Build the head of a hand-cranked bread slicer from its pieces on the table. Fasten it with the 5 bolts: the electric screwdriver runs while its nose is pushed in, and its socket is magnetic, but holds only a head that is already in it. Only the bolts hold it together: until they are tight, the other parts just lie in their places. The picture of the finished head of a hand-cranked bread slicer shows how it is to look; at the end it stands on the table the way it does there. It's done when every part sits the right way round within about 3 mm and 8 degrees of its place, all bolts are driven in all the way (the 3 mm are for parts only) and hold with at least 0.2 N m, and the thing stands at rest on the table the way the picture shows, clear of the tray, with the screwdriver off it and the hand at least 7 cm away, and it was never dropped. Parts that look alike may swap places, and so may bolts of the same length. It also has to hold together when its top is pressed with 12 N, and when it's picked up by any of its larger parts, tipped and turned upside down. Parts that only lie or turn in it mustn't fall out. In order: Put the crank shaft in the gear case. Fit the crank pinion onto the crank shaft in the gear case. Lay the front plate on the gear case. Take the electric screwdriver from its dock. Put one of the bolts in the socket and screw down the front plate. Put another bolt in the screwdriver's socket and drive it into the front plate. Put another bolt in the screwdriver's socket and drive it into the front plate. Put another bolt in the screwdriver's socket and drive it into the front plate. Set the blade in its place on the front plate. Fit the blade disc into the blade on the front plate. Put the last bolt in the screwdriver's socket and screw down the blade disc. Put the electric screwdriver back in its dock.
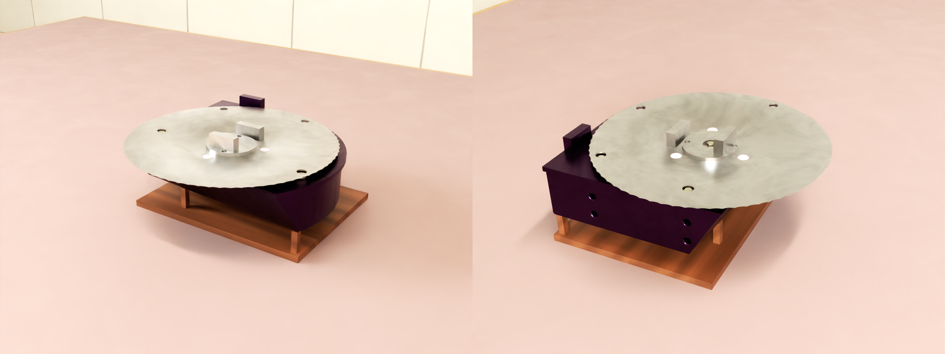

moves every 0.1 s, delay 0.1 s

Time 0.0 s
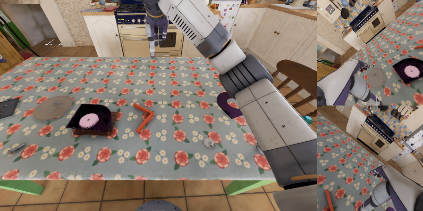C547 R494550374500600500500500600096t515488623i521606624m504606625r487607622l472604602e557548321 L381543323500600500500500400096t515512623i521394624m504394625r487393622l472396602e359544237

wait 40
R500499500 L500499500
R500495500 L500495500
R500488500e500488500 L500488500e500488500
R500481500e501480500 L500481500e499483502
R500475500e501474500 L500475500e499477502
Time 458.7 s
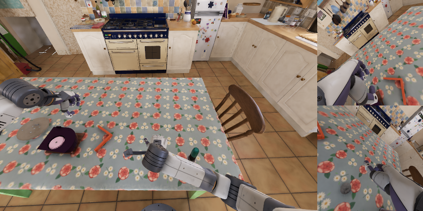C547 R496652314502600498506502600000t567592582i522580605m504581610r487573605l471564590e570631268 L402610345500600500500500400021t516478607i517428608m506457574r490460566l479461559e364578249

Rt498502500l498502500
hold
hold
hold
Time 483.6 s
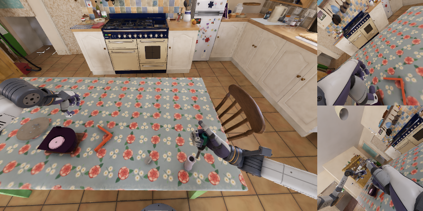C547 R528600299404492474475483595000t566595579i522546578m505544575r488540572l471544571e637580241 L402609345500600500500500400021t516478607i517428608m506457574r490460566l479461559e364578249

Rm500500495
Rr500500496l500500498
hold
hold
Rl500500498
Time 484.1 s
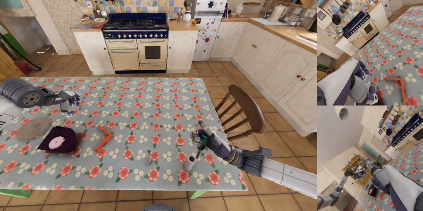C547 R528600299404492474475483595000t566595579i522545578m505543575r488540572l471544571e637580241 L402609345500600500500500400021t516478607i517428608m506457574r490460566l479461559e364578249

Rm500500495r500500496
hold
Rl500500498
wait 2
Rl500500498
Ri500499496r500500496
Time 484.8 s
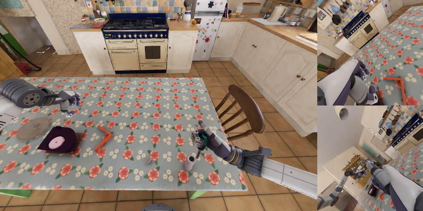C547 R528600299404492474475483595000t566595579i522545578m505543575r488539572l471543571e637580241 L402609345500600500500500400021t516478607i517428608m506457574r490460566l479461559e364578249

hold
hold
Rm500500495r500500495l500500498
hold
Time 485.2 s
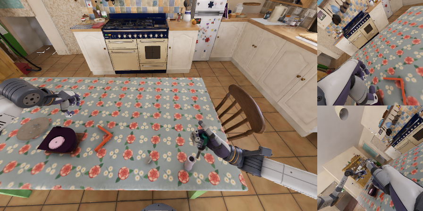C547 R528600299404492474475483595000t566595579i522545578m505543575r489539572l471543571e637580241 L402609345500600500500500400021t516478607i517428608m506457574r490460566l479461559e364578249

hold
R502498503501502499500i500499496m500501494l500500498
R506494511501506499500
R511491521500510500500
